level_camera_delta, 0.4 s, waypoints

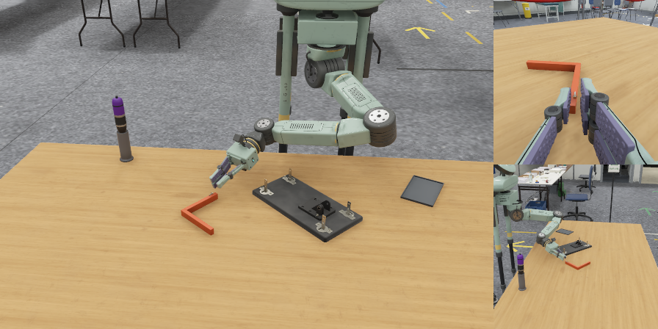R -93 737 1188, -61 33 -72, -77 0 64, 12. Base. Camera 788, 0 50 87, 100 1 0

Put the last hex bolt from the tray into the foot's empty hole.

R496514494494499505500 B500500500
